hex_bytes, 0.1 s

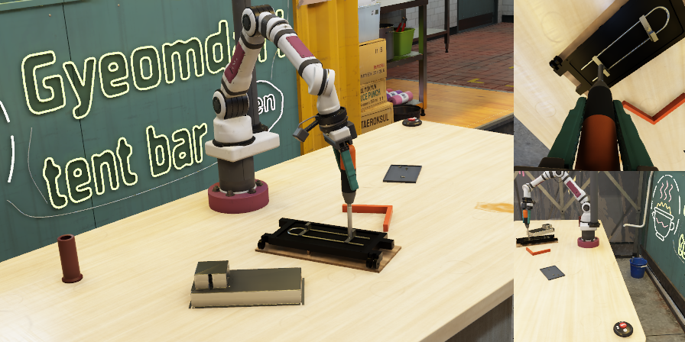R 171 572 1622, 23 97 6, -25 0 97, 34. Camera 748, -2 31 95, 100 7 0

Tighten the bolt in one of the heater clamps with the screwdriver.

800800800800800800B28
